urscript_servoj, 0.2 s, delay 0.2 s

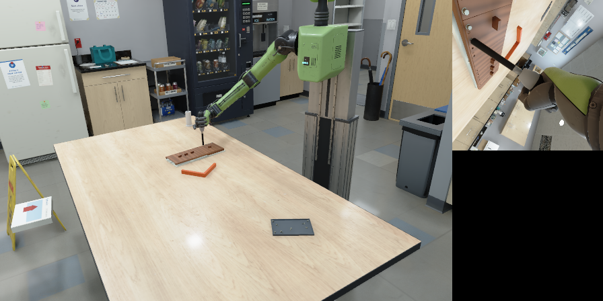R joints -16 51 49 61 -42, 405 -567 159, 93 -37 -5, 37 93 -3, 0, tips 35 64 102, 20 38 68, 6 37 67, -9 33 62. Torso joints 801. Base. Camera 1539 874 778, -64 -66 -40, -70 71 -4
servoj([-0.2857, 0.8814, 0.8535, 1.0695, -0.7269])
rq_move(255)
set_thumb([0.035, 0.064, 0.102])
set_index([0.020, 0.038, 0.068])
set_middle([0.006, 0.037, 0.067])
set_ring([-0.009, 0.033, 0.062])
set_torso([0.801])
set_base([0.000, 0.000, 0.0000])

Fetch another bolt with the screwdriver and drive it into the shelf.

servoj([-0.2926, 0.8828, 0.8656, 1.0598, -0.7245])
set_thumb([0.034, 0.065, 0.102])
set_index([0.021, 0.045, 0.059])
set_middle([0.005, 0.046, 0.057])
set_ring([-0.010, 0.043, 0.054])
set_base([0.000, 0.000, -0.0002])
